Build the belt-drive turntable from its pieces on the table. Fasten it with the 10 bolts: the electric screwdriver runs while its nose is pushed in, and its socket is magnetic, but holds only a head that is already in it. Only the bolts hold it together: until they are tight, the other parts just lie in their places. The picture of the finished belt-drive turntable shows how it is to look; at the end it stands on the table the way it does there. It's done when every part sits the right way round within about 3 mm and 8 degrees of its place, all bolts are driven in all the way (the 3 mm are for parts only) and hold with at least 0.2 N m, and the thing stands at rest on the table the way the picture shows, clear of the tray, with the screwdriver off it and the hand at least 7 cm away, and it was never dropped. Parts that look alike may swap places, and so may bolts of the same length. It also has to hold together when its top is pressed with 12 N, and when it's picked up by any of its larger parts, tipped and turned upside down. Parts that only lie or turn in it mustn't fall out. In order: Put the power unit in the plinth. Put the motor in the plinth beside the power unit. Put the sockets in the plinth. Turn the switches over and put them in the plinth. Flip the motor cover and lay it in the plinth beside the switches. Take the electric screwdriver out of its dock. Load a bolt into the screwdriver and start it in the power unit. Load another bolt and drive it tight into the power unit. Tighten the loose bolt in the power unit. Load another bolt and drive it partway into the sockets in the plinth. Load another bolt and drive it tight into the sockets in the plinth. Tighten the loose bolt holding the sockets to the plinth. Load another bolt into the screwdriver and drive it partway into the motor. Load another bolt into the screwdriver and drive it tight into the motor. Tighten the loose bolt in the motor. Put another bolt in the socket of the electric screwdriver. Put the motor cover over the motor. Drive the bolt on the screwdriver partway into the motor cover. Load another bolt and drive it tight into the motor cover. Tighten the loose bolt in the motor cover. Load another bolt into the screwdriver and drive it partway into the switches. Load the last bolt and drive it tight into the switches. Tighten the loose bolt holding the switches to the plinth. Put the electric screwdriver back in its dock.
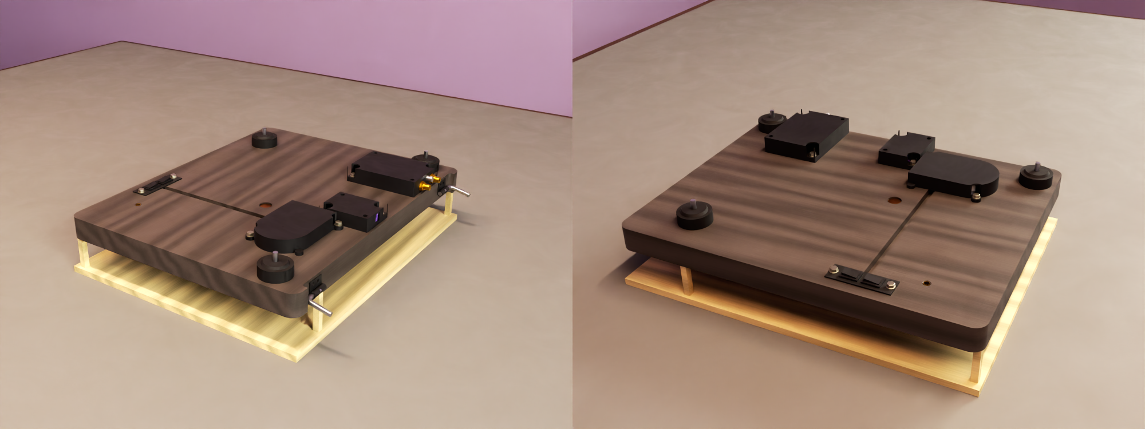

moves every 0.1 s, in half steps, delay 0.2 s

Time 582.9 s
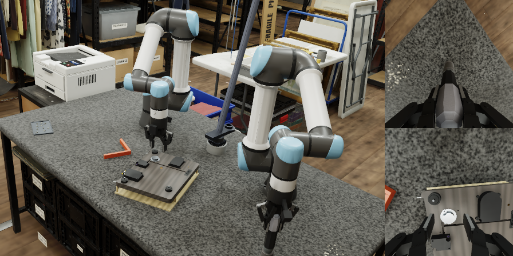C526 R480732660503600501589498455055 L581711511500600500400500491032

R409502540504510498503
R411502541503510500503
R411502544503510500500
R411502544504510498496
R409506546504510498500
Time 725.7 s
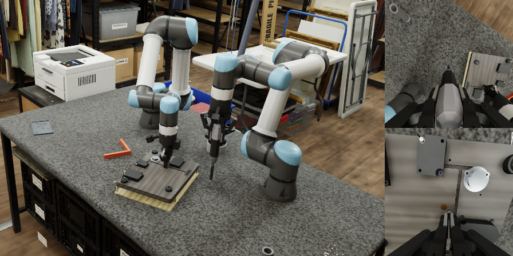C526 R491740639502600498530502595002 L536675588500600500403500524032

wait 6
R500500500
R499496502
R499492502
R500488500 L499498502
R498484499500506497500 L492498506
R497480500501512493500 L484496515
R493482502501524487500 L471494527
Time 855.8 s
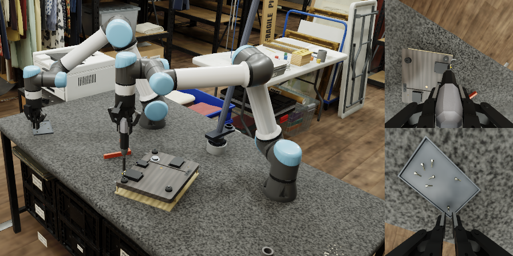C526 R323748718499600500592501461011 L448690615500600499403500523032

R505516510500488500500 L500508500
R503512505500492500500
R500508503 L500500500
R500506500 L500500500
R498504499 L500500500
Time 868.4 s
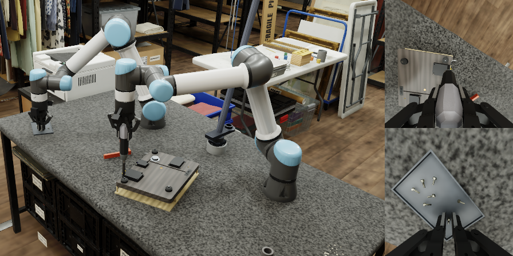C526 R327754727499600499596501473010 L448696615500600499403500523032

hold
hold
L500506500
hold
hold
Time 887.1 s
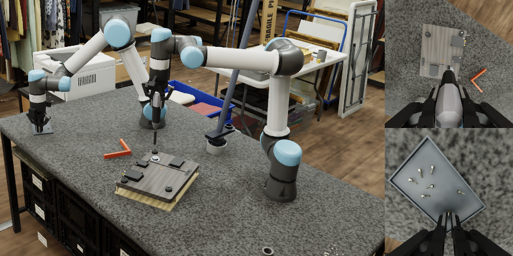C526 R326754723498600497596501471007 L477671643500600499403500523032

hold
hold
hold
hold
hold
hold
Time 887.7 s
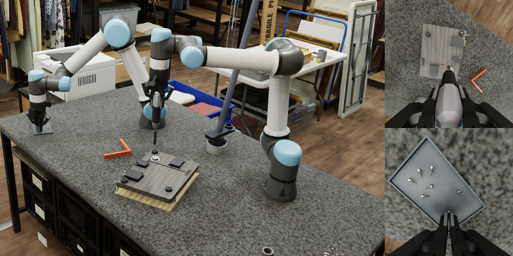C526 R326754722498600498595501470001 L477671643500600499403500523032

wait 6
R500502500
R498500499
R498496499
R500490500
R504484498
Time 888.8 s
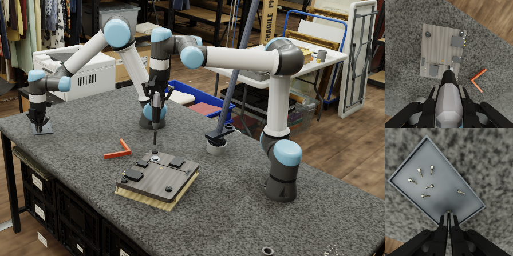C526 R326754722498600498595501470002 L477671643500600499403500523032

R511482494500502497500
R525482487498506493500
R540482479498512487500
R556484469499518483500
R573486460497522479500
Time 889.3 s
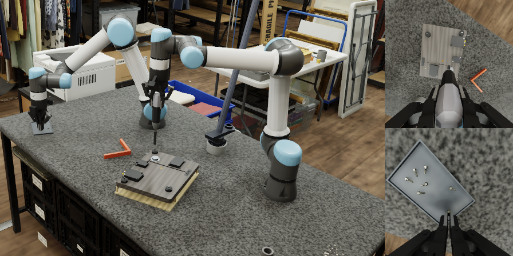C526 R328750721500600497595499468002 L477672643500600499403500523032

R582488455497524476500
R586488453498524475500
R589488453500524473500
R592486453500526473500
R592486453502526473500
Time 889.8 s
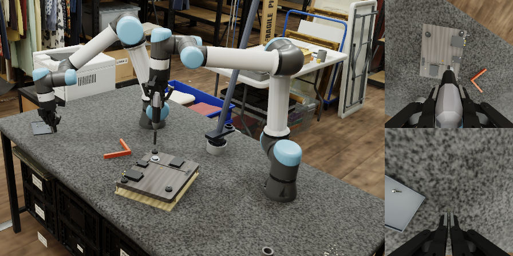C526 R351746709520598493583479448002 L477671643500600499403500523032

R590486452504524471500
R589486453504524471500
R589486453504524471500
R590488452504522471500
R586490453507522471500
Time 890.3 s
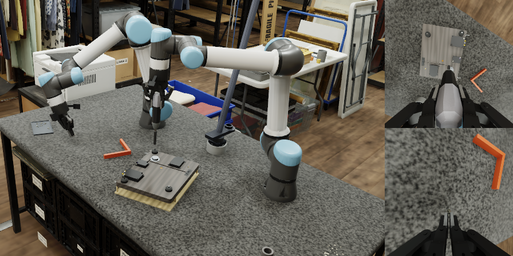C526 R376743696541590488561463429002 L477671643500600499403500523032

R588488452508522470500
R589488453509522471500
R589488453509522471500
R586488451509520471500
R583488448509518471500
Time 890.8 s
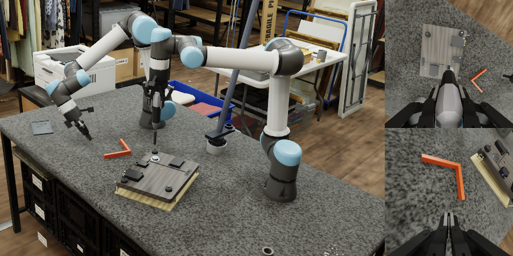C526 R401740683560578484534457416002 L477671643500600499403500523032

R583488451512518471500
R586488451514518469500
R587488449514518469500
R588488452514516469500
R588488455515514471500
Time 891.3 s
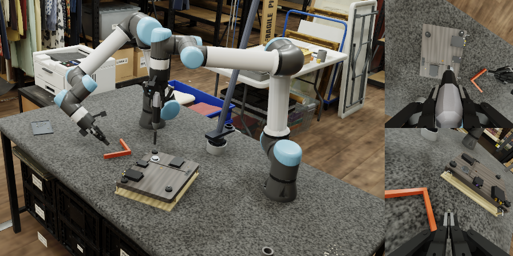C526 R424737669576562481508462408002 L477671643500600499403500523032

R590488452516514469500
R589486450516514469500
R587486449516512469500
R587486449518512470500
R583490451518510470500
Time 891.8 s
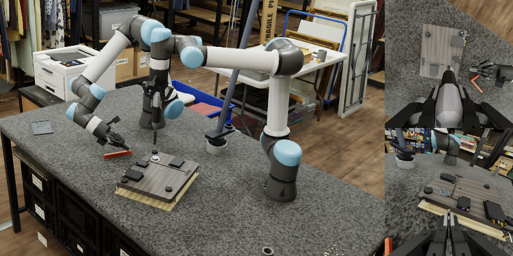C526 R446733658587545479489476403002 L477671643500600499403500523032

R574490456514508475500
R561492463511506478500
R548496476508506485500
R537498485505504491500
R525498490502502494500
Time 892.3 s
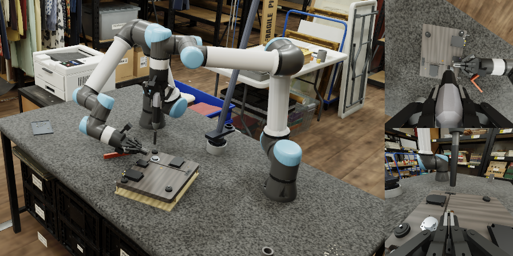C526 R468730645594526478478495402002 L477671643500600499403500523032

R515500495
R507500498
R504500498
hold
hold
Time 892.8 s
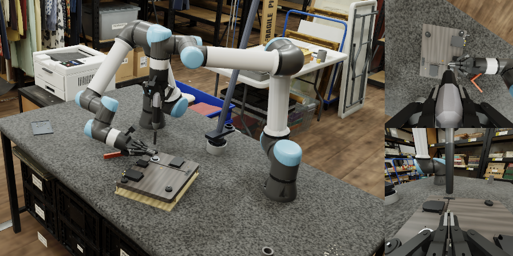C526 R474730643595522477476499403002 L477671643500600499403500523032

hold
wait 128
L501508498
L503522500
L503528500
L502524501
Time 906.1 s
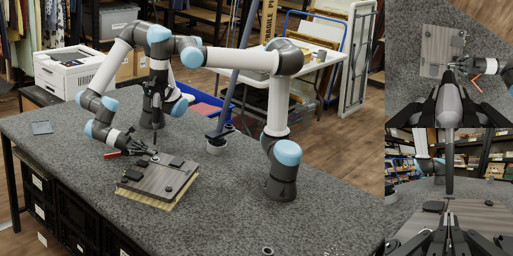C526 R475730643595522477476499403002 L477672642500600499403500523032

L500520500
L500514500
R500498500 L500508500
L500502500
L500500500
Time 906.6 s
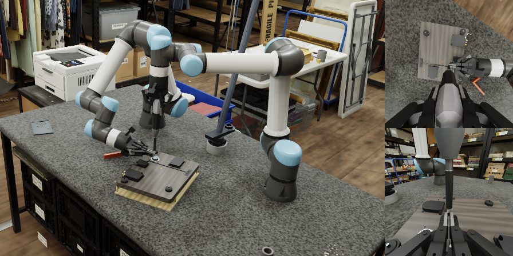C526 R475730643595522477476499403002 L477679643500600499403500523032

L500502500
hold
L500500500
hold
L503498500
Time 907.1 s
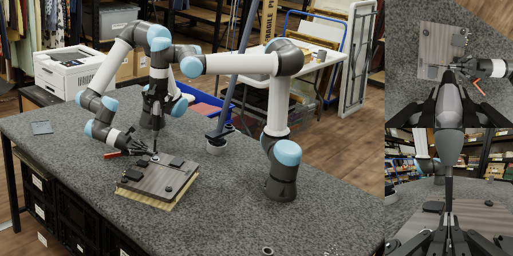C526 R475730643595522477476499403002 L477680643500600499403500523032

L501498498
L498498496
L496500499
L496500502
L499500504
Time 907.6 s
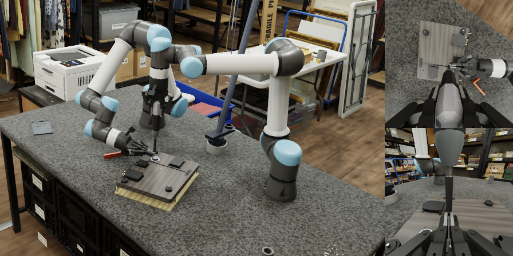C526 R475730643595522477476499403001 L477681642500600500403500523032

L503500503
L504500501
L504500498
L501500496
L498500496
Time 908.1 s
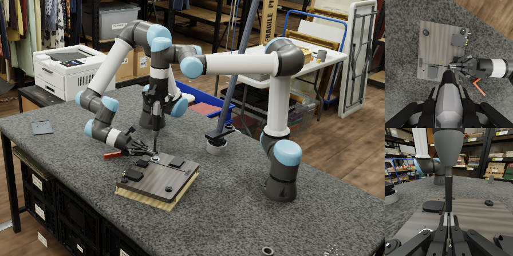C526 R475730643595522477476499403002 L477681643499600499403500523032

L496500499
L496500502
L500500503
hold
L503500500
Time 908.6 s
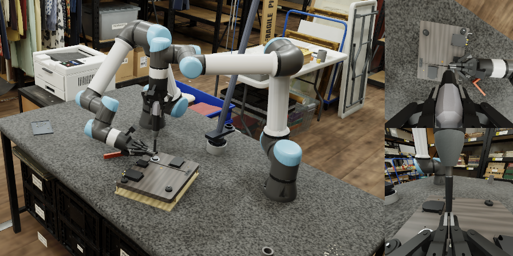C526 R475730643595522477476499403002 L477681642500600499403501523032

hold
L501498498
L498500499
hold
L499500502
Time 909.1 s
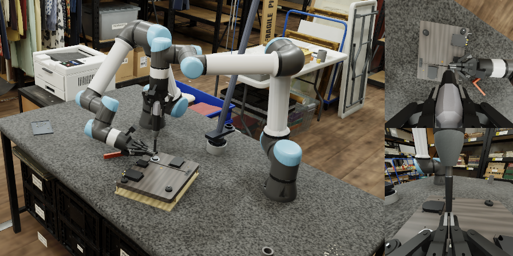C526 R475730643595522477476499403002 L477681642500600499403500523032

hold
L500500503
hold
L500500500500502500500
L498500499500528500500
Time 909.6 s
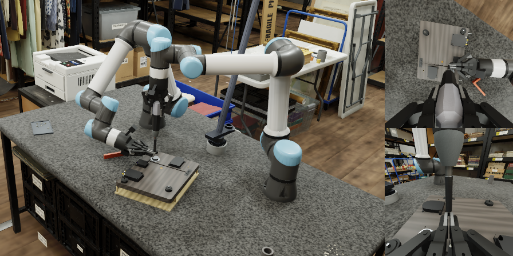C526 R475730643595522477476499403002 L477681643500600499403500523032

L498500499500564500500
L500498500500588500500
L500498500500596500500
L500500500500600500500
L500500500502600501500
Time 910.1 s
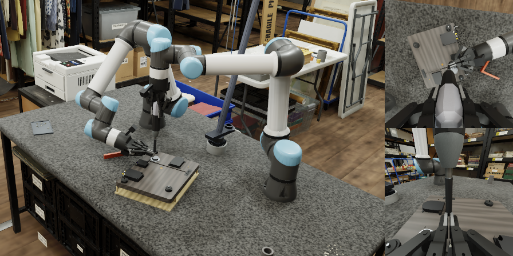C526 R475730643595522477476499403002 L477681643500600499421501561033

L500500500502600501500
L499498502500600500500
L499498502500592500500
L500500500502578501500
L500500500502532501500
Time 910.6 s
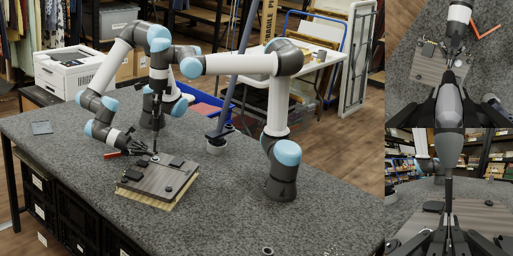C526 R474730643595522477476499403002 L477681643500600499505501600033

L500500500502474501500
L500500500502442501500
L500498500502432501500
L500498500500436500500
L500500500500446500500
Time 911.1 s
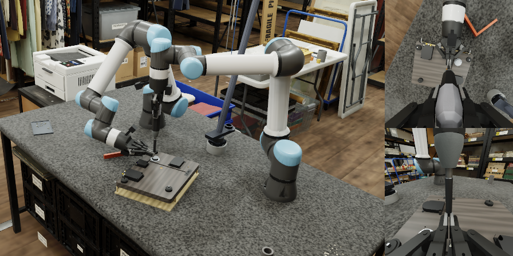C526 R474730643595522477476499403002 L477681643500600499508501600033

L500500500500468500500
L500500500500488500500
hold
hold
hold
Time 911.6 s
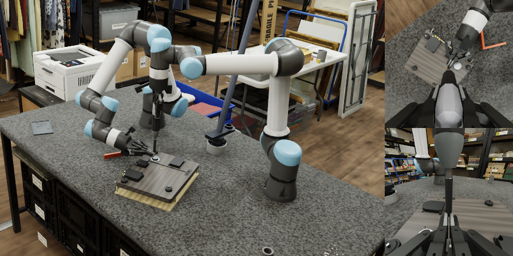C526 R475730643595522477476499403002 L477681643500600499475501597032

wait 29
R500500500500500500514
hold
R500500500500500500491
L500496500
L500494500
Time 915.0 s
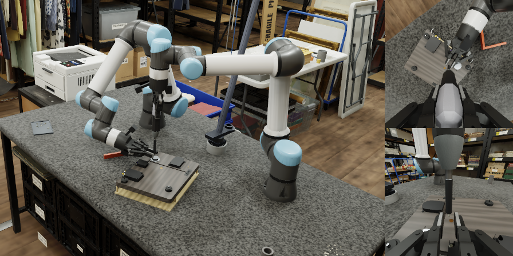C526 R475730643595522477476499403020 L477682643500600499475501597032

L500488500502500501500
L500480500
L499468502
L499462502
L502466501
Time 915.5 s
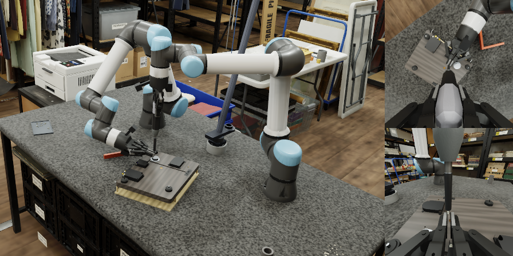C526 R475730643595522477476499403005 L477679643499600500475500597032

L502476501
L500488500
hold
L500498500
hold
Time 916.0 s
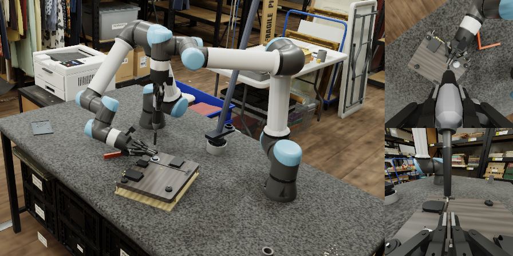C526 R475730643595522477476499403005 L477673643499600500475500597032

hold
hold
hold
hold
hold
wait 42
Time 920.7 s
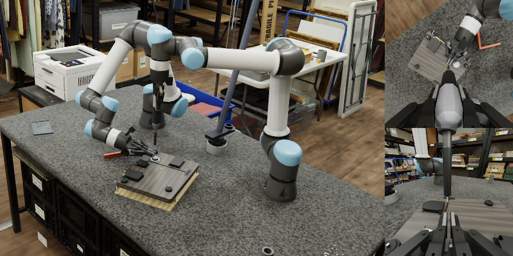C526 R475730643595522477476499403005 L477672643499600500475500597032

hold
R496500502
R493500502
R489500501
R483500504 L498500499500498500500
R474502512497498503500 L497502495500492500500
R463504521496498507500 L493506486500482500500
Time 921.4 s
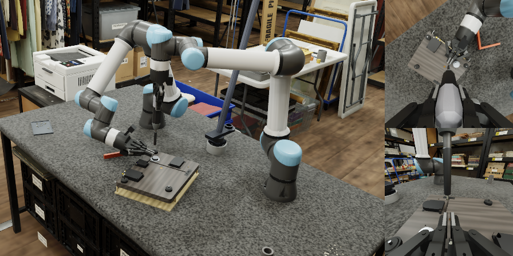C526 R473730643595522477476499403005 L477672643499600500475500597032

R450504530495498512500 L491512476500472500500
R439506542494496516503 L490516469500462500500
R430510550491494522500 L488520463500452500500
R423512552489494525500 L484524457500444500500
R420512552488492526500 L481528454500442500500
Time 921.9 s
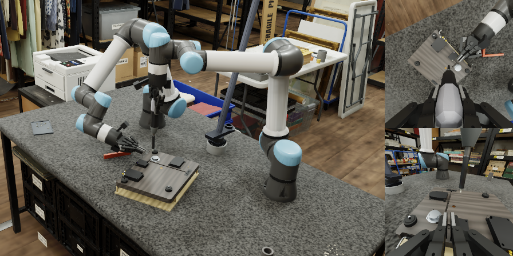C526 R463731648593528477478494403005 L476675639500600500459500591032

R418510553489490528500 L480528453498442499500
R417510555490490526500 L480526456498444499500
R416512556489490528500 L482524457499446502500
R420512558492488527500 L485522466499454502500
R419512559492488527503 L490516472499464502500
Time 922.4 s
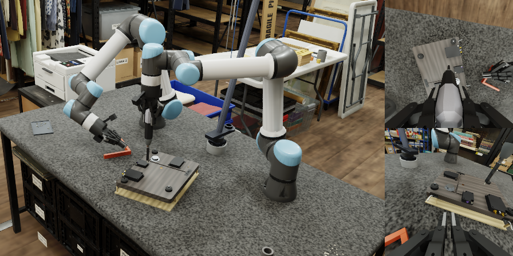C526 R439734665585548478488478403006 L470684626500600499415501553032

R417512558492488527500 L493510481500474500500
R417510555492486527500 L494504489500484500500
R414508555492486527500
R416508556493486526500
R414510558495486527500
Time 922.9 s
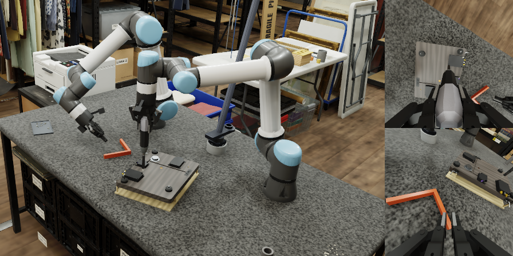C526 R418737679574564481502469405008 L468688619500600499403500525032

R416510556496484526500
R414510558496484526500
R416510559496484526500
R419508559496484526500
R419508559498482527500
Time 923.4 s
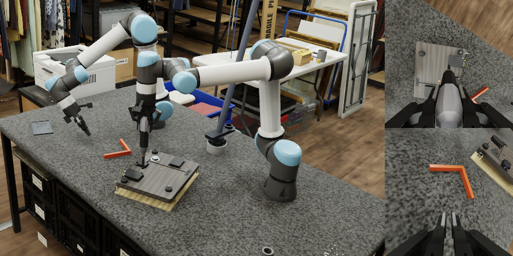C526 R392740696558580485524466409008 L467688619500600499403500523032

R416510559498482527500
R416510559499482526505
R413510559499482526500
R414510558499482526496
R419510556502482525500
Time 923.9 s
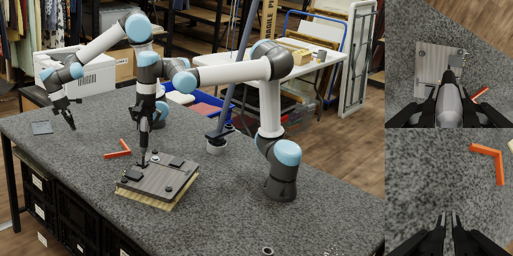C526 R370742713539591490546471416014 L467688619500600499403500524032

R416510556502482525500
R414510555502482525500
R416510554503480524500
R416508554503480524500
R421508553503482524504
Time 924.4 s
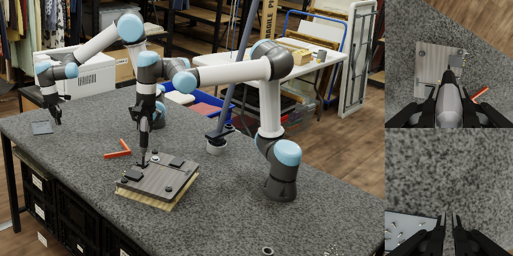C526 R349744727522597494562482424010 L467688619500600499403500524032

R432506547503486521500
R448504535504488517500
R465504522504492511500
R477502514502496507500
R489500506502498504500
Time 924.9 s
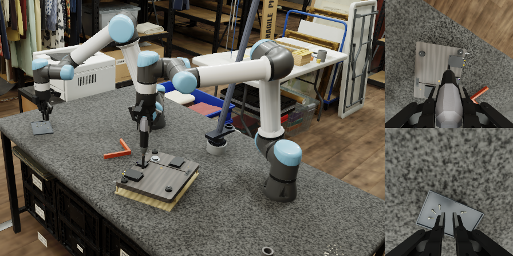C526 R327746741502600499577498436014 L467688619500600499403500523032

hold
R501500498500500500503
R501502498500500500503
R500500500500500500494
hold
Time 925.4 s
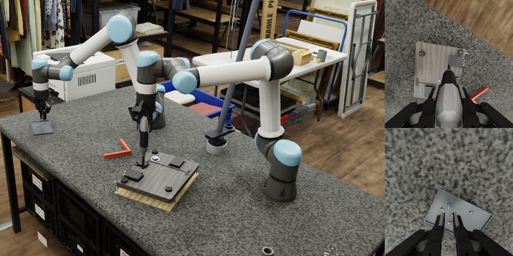C526 R324746743499600500578501437018 L467688619500600499403500524032

R500500500
hold
hold
hold
hold
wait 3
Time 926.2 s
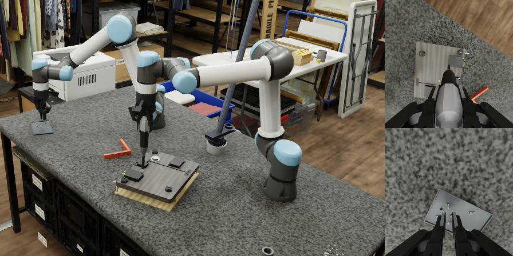C526 R324746743499600500578501437012 L467688619500600499403500524032

hold
hold
hold
hold
hold
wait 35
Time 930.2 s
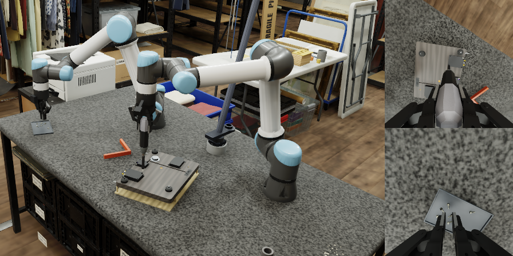C526 R324746743499600500578501437012 L467688619500600499403500524032

hold
hold
hold
hold
hold
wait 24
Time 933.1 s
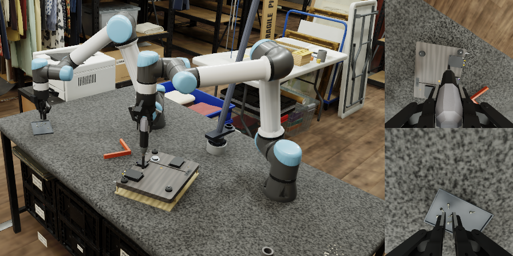C526 R324746743499600500578501437012 L467688619500600499403500524032

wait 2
R500502500 L500500500
R502508504 L500506500
R505516507500502500500 L500512500
R508524509499504502500 L500516500
R509528511499506502500 L503516500
R508526509500506500500 L503510500
R505518507 L500504500
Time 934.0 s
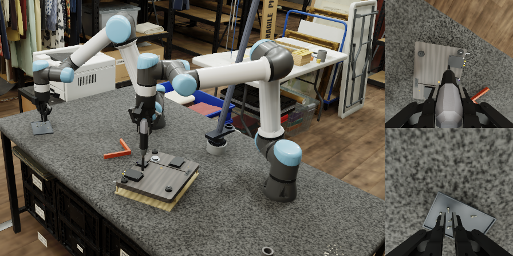C526 R325749744499600500577501437012 L467690619500600499403500524032

R502510504
R500506503 L500502500
R502504501 L500502500
R500504500
R500504500 L500500500
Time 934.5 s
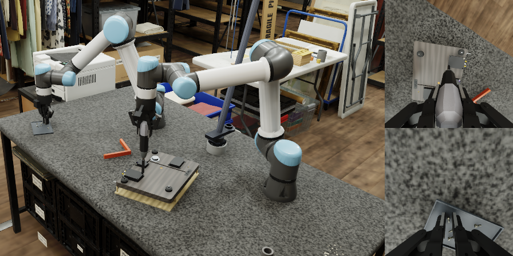C526 R327754746499600500575501434012 L468693619500600499403500524032

R500506500 L500500500
L500502500
R500506500500500500494
L499502502
hold
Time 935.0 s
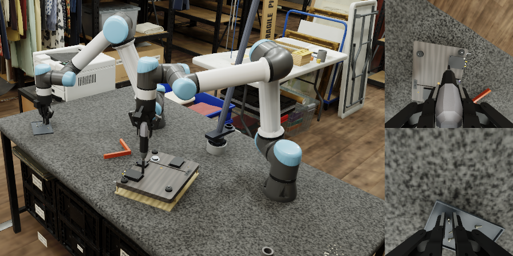C526 R327754746499600500575501434012 L468694619500600499403500524032

hold
hold
hold
R500504500
R501500498500500500497
